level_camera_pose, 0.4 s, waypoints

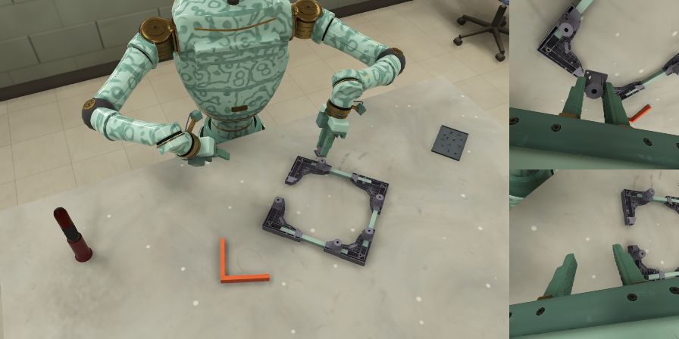R -107 914 851, 50 77 41, 87 -42 -26, 52. L 204 928 901, -22 95 -20, 20 -15 -97, 25. Base. Camera 1086, 0 75 66, 100 0 0
R473729463550577541587458474052 L551732475478595480520485403025 B500500500

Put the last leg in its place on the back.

R457731463530592526589464528052 L572740475492599492571500429000
